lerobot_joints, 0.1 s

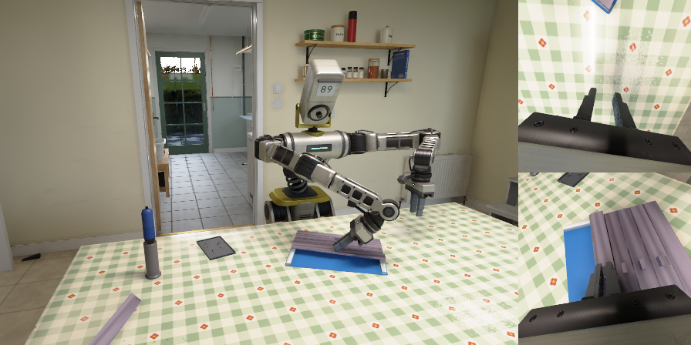R joints 87 -11 -121 42 -76 112 170, 452 -85 42, -37 -61 -70, -86 51 0, 7. L joints 102 63 -104 113 -86 85 -51, 401 270 111, 0 0 -100, -98 18 0, 31. Torso joints 324. Base. Camera 1320 -600 554, -93 26 -25, 27 96 0
{"right_j1.pos": 86.7, "right_j2.pos": -10.9, "right_j3.pos": -120.9, "right_j4.pos": 41.7, "right_j5.pos": -76.2, "right_j6.pos": 112.5, "right_j7.pos": 169.6, "right_grip.pos": 6, "left_j1.pos": 101.9, "left_j2.pos": 62.5, "left_j3.pos": -104.0, "left_j4.pos": 113.5, "left_j5.pos": -86.2, "left_j6.pos": 84.9, "left_j7.pos": -50.5, "left_grip.pos": 28, "t1.pos": 323.9, "forward.pos": 0.0, "left.pos": 0.0, "turn_left.pos": 0.0}

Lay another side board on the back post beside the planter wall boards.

{"right_j1.pos": 86.5, "right_j2.pos": -11.0, "right_j3.pos": -121.1, "right_j4.pos": 41.4, "right_j5.pos": -76.4, "right_j6.pos": 112.3, "right_j7.pos": 169.4, "right_grip.pos": 0, "left_j1.pos": 101.9, "left_j2.pos": 62.5, "left_j3.pos": -104.0, "left_j4.pos": 113.5, "left_j5.pos": -86.2, "left_j6.pos": 84.9, "left_j7.pos": -50.5, "left_grip.pos": 28, "t1.pos": 323.9, "forward.pos": -0.2, "left.pos": 0.0, "turn_left.pos": 0.0}
